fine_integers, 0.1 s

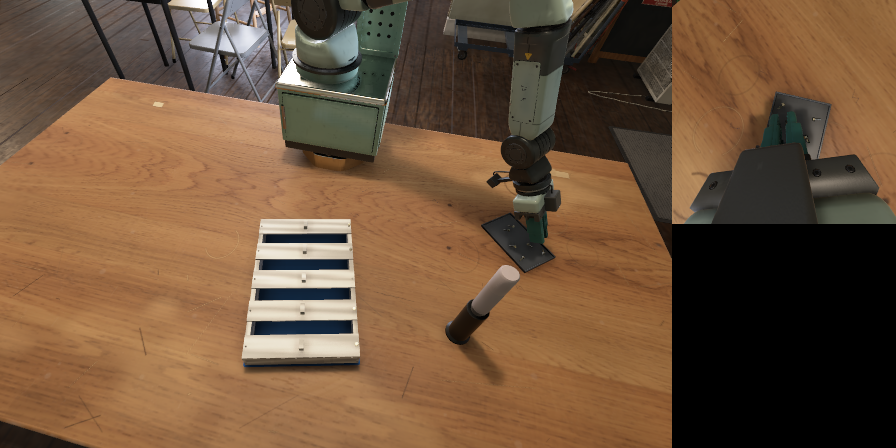R 228 524 48, 25 47 -84, 88 -47 0, 11. Camera 777 154 651, -61 -11 -79, -22 97 4
22765,52446,4760,-23722,-14285,-6949,1098

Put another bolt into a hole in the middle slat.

22693,52258,3718,-22581,-13587,-8682,1098
